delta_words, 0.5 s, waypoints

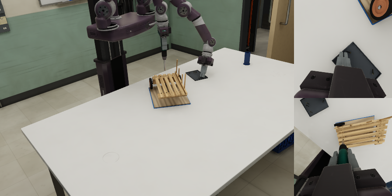R 61 518 1610, 2 100 1, 11 1 -99, 31. L 311 773 1724, -27 86 -42, -84 0 54, 2. Base. Camera 794, -4 47 88, 100 8 0

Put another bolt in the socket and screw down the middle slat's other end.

R up 1 tipaway 0 close 10 L left 20 up 34 near 1 tipaway 6 ccw 15 tipleft 6 open 2 B500500500
